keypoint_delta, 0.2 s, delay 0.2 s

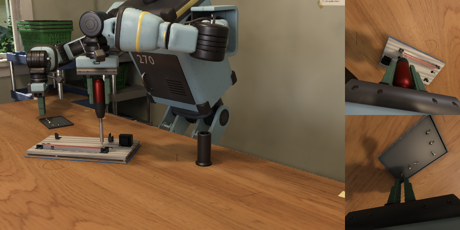R -522 370 1431, 0 100 0, 16 0 -99, 10. L -208 230 1028, -1 100 0, -100 -1 -3, 33. Base. Camera 409, 0 26 97, 100 0 0

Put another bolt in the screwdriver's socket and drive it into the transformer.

R500500500499501505500501496 L504507494511501501491501499 B500500500
